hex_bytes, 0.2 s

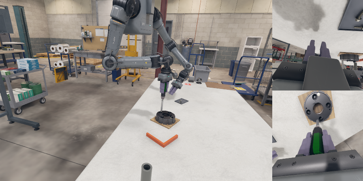R 203 343 960, 0 100 1, -76 0 -65, 28. L 342 483 1293, -54 79 -28, 46 0 -89, 18. Base. Camera 549, 1 34 94, 100 -4 0

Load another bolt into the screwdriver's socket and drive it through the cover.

8017FF807800800800FF2800800800800800800CFB800800800
